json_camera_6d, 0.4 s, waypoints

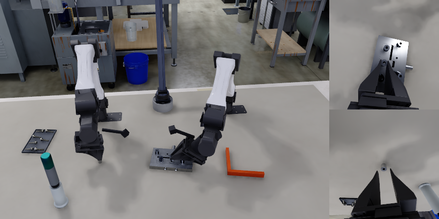R -252 177 1153, -17 84 52, 32 55 -77, 31. L 32 176 1129, -57 63 52, 10 -58 81, 15. Camera 847, -1 -81 -58
{"right": {"position": [-0.252, 0.177, 1.153], "rotation": [0.932, -0.033, 0.360, 0.318, 0.547, -0.774], "gripper": 0.031}, "left": {"position": [0.032, 0.176, 1.129], "rotation": [-0.811, -0.520, -0.267, 0.105, -0.578, 0.809], "gripper": 0.015}}

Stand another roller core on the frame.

{"right": {"position": [-0.251, 0.177, 1.153], "rotation": [0.934, -0.039, 0.355, 0.316, 0.550, -0.773], "gripper": 0.031}, "left": {"position": [0.032, 0.178, 1.130], "rotation": [-0.811, -0.520, -0.267, 0.105, -0.578, 0.809], "gripper": 0.011}}
